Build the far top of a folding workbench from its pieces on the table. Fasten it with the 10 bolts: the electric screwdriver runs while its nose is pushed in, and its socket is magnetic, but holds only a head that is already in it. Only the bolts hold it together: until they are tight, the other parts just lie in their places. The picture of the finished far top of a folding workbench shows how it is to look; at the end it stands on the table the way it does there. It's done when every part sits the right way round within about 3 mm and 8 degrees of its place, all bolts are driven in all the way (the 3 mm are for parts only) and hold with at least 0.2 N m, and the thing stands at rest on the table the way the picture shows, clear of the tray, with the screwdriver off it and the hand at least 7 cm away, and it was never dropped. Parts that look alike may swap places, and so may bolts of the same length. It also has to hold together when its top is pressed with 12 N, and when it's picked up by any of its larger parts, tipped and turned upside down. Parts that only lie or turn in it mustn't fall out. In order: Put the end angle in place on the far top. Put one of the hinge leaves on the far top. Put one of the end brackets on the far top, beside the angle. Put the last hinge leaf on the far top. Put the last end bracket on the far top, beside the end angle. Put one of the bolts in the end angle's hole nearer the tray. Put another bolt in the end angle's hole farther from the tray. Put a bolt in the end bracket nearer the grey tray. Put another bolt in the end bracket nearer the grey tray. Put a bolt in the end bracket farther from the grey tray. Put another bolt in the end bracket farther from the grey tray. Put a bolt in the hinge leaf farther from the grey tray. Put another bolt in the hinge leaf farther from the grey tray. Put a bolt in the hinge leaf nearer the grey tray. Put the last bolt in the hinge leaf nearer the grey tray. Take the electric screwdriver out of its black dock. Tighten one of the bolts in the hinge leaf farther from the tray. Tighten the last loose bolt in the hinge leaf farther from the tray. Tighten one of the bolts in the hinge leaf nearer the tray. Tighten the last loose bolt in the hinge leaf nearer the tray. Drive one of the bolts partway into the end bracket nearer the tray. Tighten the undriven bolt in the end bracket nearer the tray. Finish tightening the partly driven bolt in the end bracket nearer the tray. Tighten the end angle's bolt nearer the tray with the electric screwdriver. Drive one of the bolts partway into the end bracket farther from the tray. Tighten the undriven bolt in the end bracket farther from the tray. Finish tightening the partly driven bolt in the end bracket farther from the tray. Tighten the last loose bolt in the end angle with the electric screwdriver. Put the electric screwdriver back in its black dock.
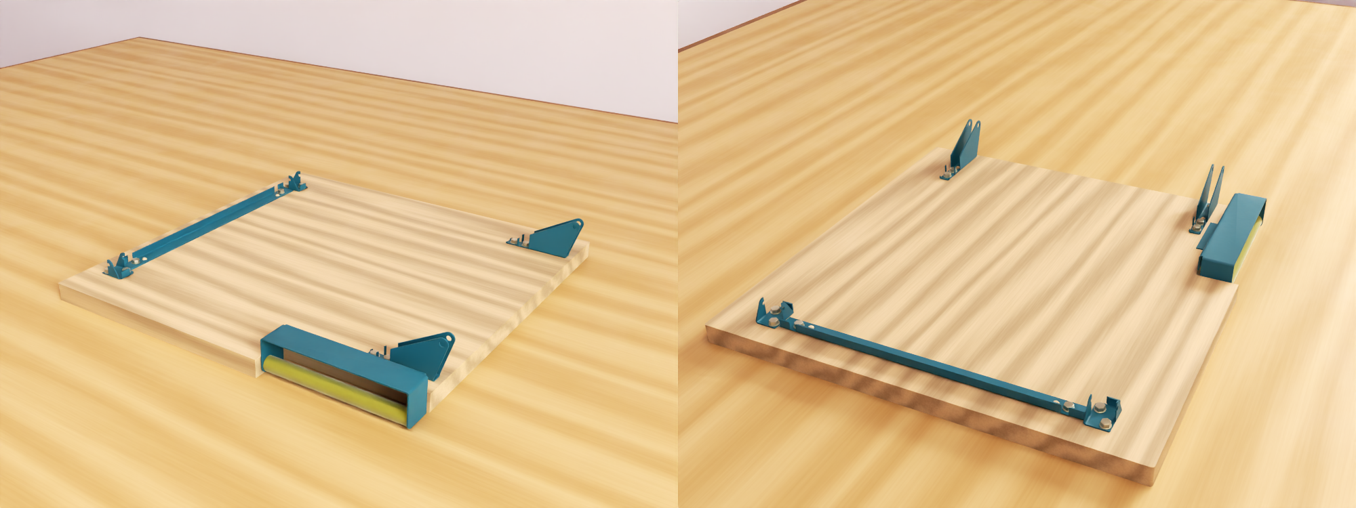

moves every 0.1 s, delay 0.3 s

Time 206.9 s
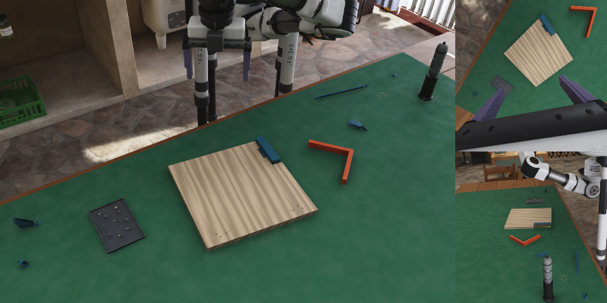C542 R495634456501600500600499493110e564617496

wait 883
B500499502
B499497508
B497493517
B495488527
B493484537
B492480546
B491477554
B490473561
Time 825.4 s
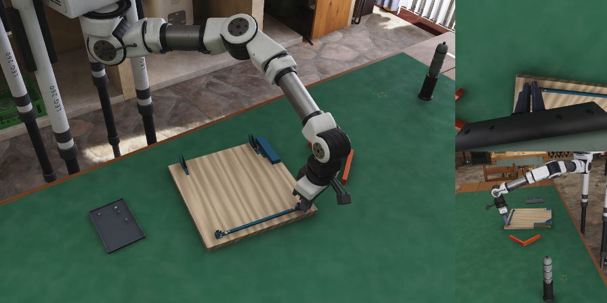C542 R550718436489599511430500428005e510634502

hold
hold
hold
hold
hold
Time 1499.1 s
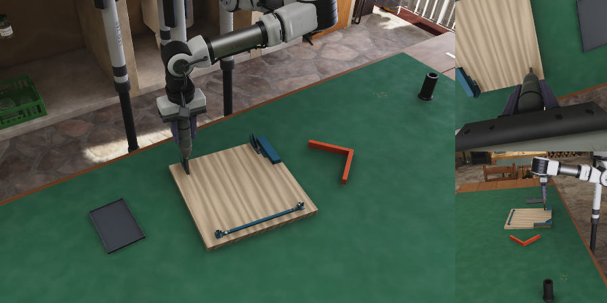C542 R473689469500600499408500460035e555617505

R500498500
R500498500
hold
R500497500
hold
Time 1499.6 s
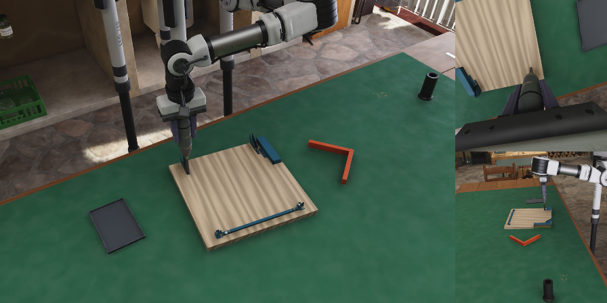C542 R473688469500600500408500460035e554617505

hold
hold
hold
R500498500
R500495500
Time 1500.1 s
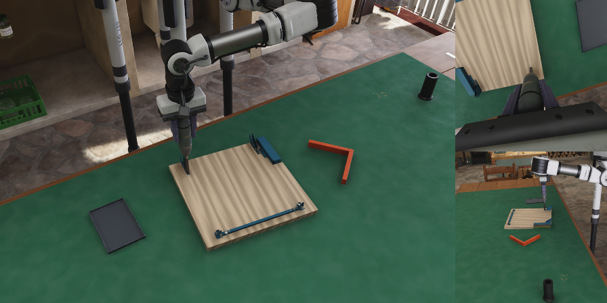C542 R473688469500600500408500461035e554617505

R500491500
R500487500
R499487501
R498491504
R497497508
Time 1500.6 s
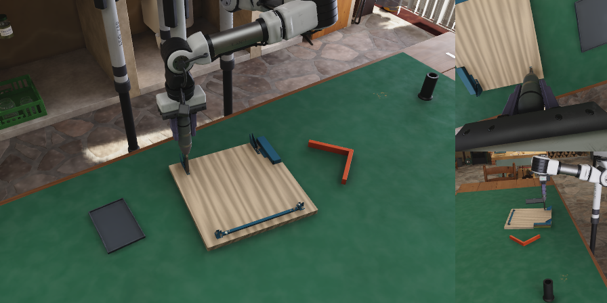C542 R473686469500600500408500461035e554616506

R497499510
R497500509
hold
hold
hold
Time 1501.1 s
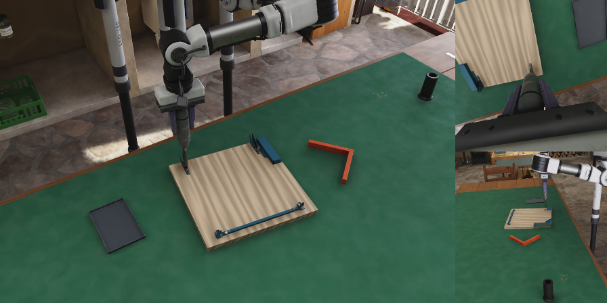C542 R472683471500600500408500461035e554614506

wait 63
R500500499
R501502498
R501505497
R501506497
R501505498
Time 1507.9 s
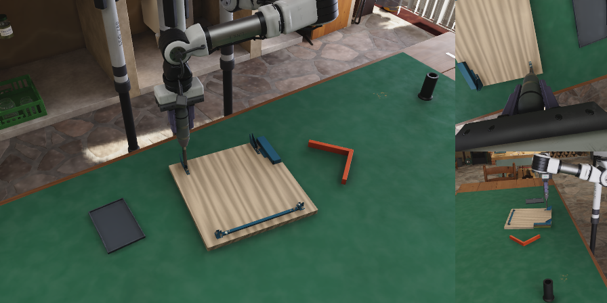C542 R471683472500600500408500461035e554614506

R500503499
R500502500
R500502500
R500502500
hold
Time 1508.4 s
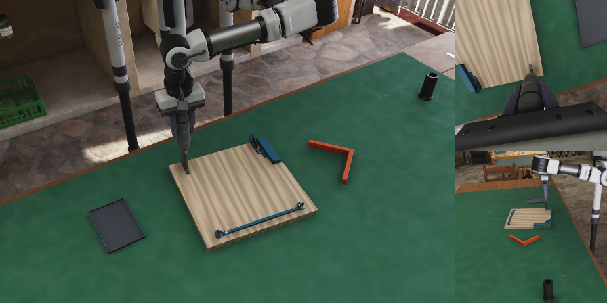C542 R472686471500600500408500461035e554615506

hold
hold
R500500500
hold
hold
